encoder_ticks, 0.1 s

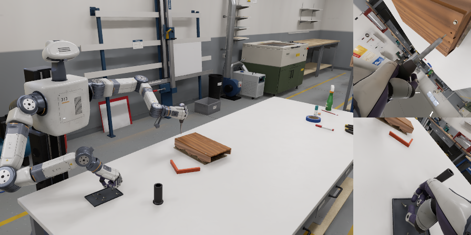R joints 27 37 -40 114 48 -67 6, 491 -98 23, -2 10 -100, 73 68 5, 1, tips 17 35 106, 18 58 108, 6 43 74, -10 40 66, -21 39 59. L joints 75 82 -95 118 -1 -91 11, 477 585 211, -6 100 -8, -98 -4 18, 0, tips 35 -64 103, 20 -39 67, 5 -37 67, -9 -31 65, -21 -29 64. Torso joints 632. Base. Camera 1391 -1005 815, -50 80 -33, 85 53 3
2352,2468,1598,3343,2593,1288,2120,1,17,35,106,18,58,108,6,43,74,-10,40,66,-21,39,59,2901,2984,972,3394,2039,1011,2170,0,35,-64,103,20,-39,67,5,-37,67,-9,-31,65,-21,-29,64,632,0,0,2048

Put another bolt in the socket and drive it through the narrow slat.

2351,2469,1599,3344,2594,1289,2120,1,18,35,107,18,59,108,6,43,75,-10,41,66,-21,39,59,2896,2981,971,3389,2038,1014,2178,0,34,-66,102,21,-45,58,6,-44,60,-10,-42,55,-22,-40,47,632,0,0,2048
